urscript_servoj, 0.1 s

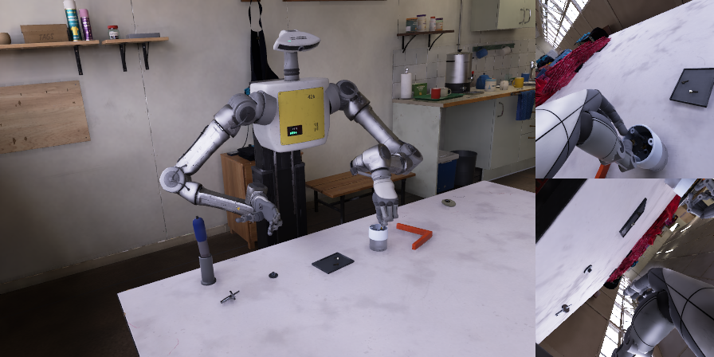R joints -16 51 -41 124 -67 -67 10, 430 -391 888, 57 -82 -1, 82 57 -10, 104, tips 9 -10 133, 25 109 136, 6 112 135, -11 113 132. L joints 41 26 -57 112 21 -81 51, 592 3 850, 1 0 -100, -91 41 -1, 1, tips 18 -38 123, 19 -63 124, 7 -47 80, -11 -43 71. Torso joints 727. Base. Camera 1564 -898 1427, -86 43 -29, 46 88 -7
servoj([-0.2713, 0.8912, -0.7230, 2.1568, -1.1755, -1.1606, 0.1691]) # right
rq_move(0) # right
set_thumb([0.009, -0.010, 0.133]) # right
set_index([0.025, 0.109, 0.136]) # right
set_middle([0.006, 0.112, 0.135]) # right
set_ring([-0.011, 0.113, 0.132]) # right
servoj([0.7071, 0.4619, -1.0015, 1.9538, 0.3604, -1.4052, 0.8970]) # left
rq_move(252) # left
set_thumb([0.018, -0.038, 0.123]) # left
set_index([0.019, -0.063, 0.124]) # left
set_middle([0.007, -0.047, 0.080]) # left
set_ring([-0.011, -0.043, 0.071]) # left
set_torso([0.727])
set_base([0.000, 0.000, 0.0000])

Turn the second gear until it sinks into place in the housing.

servoj([-0.2715, 0.8920, -0.7231, 2.1569, -1.1755, -1.1599, 0.1690]) # right
set_index([0.025, 0.112, 0.134]) # right
set_middle([0.006, 0.112, 0.136]) # right
servoj([0.7044, 0.4607, -1.0037, 1.9493, 0.3569, -1.4003, 0.8964]) # left
rq_move(253) # left
set_thumb([0.017, -0.038, 0.123]) # left
set_index([0.018, -0.063, 0.123]) # left
set_middle([0.007, -0.048, 0.080]) # left
